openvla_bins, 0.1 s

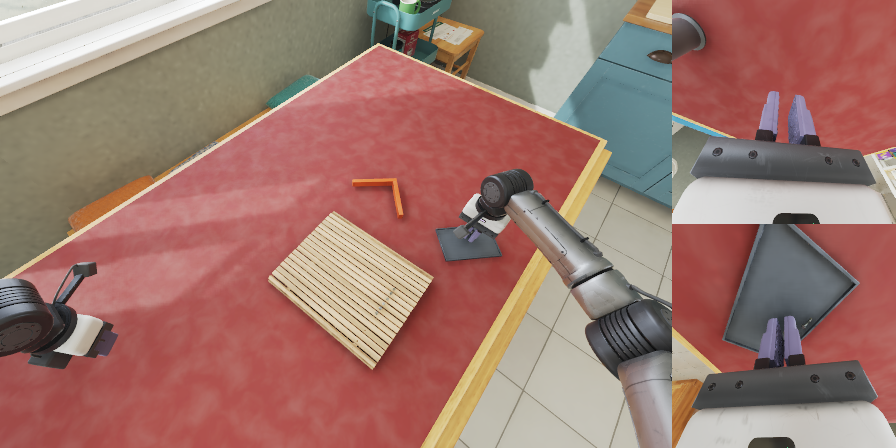R 354 23 755, -3 57 82, -74 -57 36, 6. L -421 211 517, 0 54 84, 99 13 -8, 16. Base. Head 0 58. Camera 679, 0 -54 -84

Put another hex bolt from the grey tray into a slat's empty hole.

127 127 124 128 142 151 1 128 128 128 128 128 128 43 128 128 128 128 128
